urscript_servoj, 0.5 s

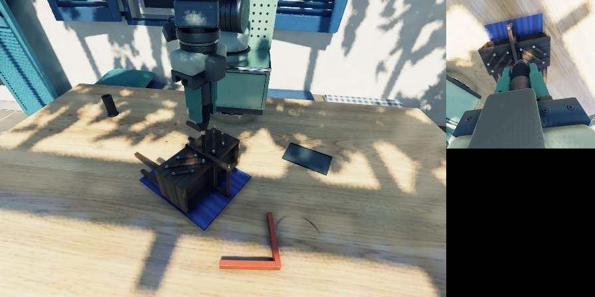R joints 13 26 17 109 -10 47 -51, 448 -30 273, 0 0 -100, 87 -49 0, 32. Camera 816 61 502, -74 -9 -66, -14 99 1
servoj([0.2306, 0.4572, 0.2953, 1.8985, -0.1814, 0.8127, -0.8976])
rq_move(167)

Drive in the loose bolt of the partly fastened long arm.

servoj([0.2265, 0.4869, 0.2850, 1.9191, -0.1956, 0.7637, -0.8899])
rq_move(194)
